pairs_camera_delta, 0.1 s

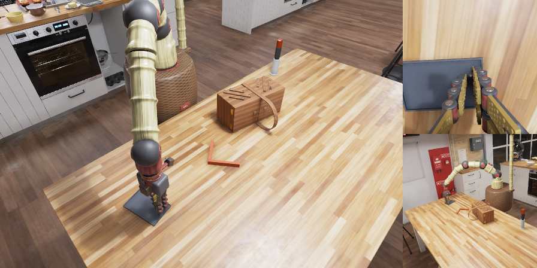R -148 256 919, 2 74 67, 83 36 -42, 11. Base. Camera 1587, -2 -74 -67

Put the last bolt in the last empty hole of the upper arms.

position x=-1 y=+2 z=+1
